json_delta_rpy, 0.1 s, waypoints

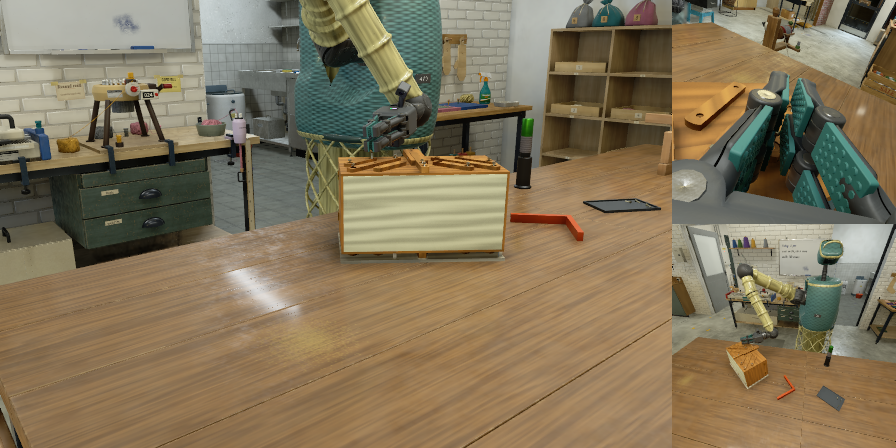R 629 -516 216, 48 -86 -15, -87 -49 -2, 6. Base. Camera 1552 -1230 387, -79 54 -29, 56 83 -1

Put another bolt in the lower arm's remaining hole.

{"arm": {"position": {"x": -2.0, "y": -0.2, "z": -1.5}, "rotation": {"roll": 0.1, "pitch": 0.1, "yaw": 0.0}, "grip": 0.00}, "base": {"forward": 0.1, "left": 0.0, "turn_left": 0.0}}
